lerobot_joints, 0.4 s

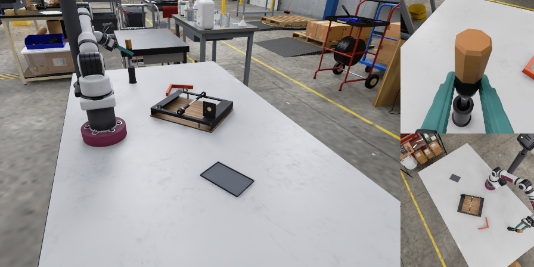R joints -91 57 63 -85 74 -90, 183 577 176, 80 21 -56, 25 -97 0, 30. Camera 53 -998 575, 29 81 -52, 94 -33 1
{"j1.pos": -91.3, "j2.pos": 57.1, "j3.pos": 63.2, "j4.pos": -85.2, "j5.pos": 74.2, "j6.pos": -90.4, "grip.pos": 38}

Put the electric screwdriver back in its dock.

{"j1.pos": -91.4, "j2.pos": 61.7, "j3.pos": 63.4, "j4.pos": -86.6, "j5.pos": 71.7, "j6.pos": -84.7, "grip.pos": 0}
